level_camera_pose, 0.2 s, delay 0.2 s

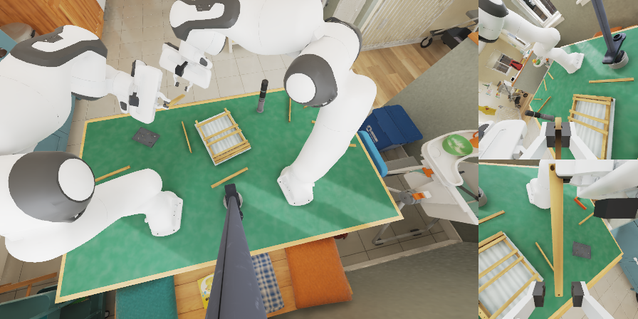R -244 520 539, -44 71 -55, -90 -36 26, 30. L -275 481 412, 91 35 -24, -42 71 -56, 6. Camera 887, 0 93 36, 100 0 0
R439630385456571445410464526030 L431620353591535476458571444006

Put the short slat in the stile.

R438632383456570444410464526025 L431620353591535476458571444000
